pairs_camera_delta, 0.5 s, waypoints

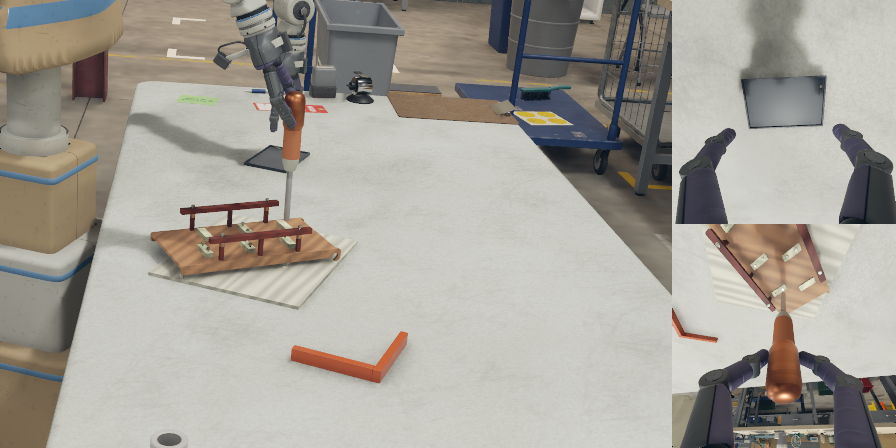R -71 -176 1800, 35 89 30, 14 -36 92, 29, tips 0 -23 145, 0 22 145. L -107 -225 2337, -9 93 36, 32 -32 89, 114, tips 0 65 146, 0 -65 147. Base. Camera 739, 9 -93 -36

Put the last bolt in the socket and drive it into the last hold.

R: position x=+0 y=-1 z=-1 rotation rx=+0.0 ry=+0.0 rz=+0.0 grip=-15 thumb thumb_x=+0 thumb_y=+22 thumb_z=-9 index index_x=+0 index_y=-32 index_z=-15 | L: position x=+0 y=+0 z=+0 grip=+1 thumb thumb_x=+0 thumb_y=+0 thumb_z=+0 index index_x=+0 index_y=+0 index_z=+1 | base forward=+0 left=+0 turn_left=+0.0
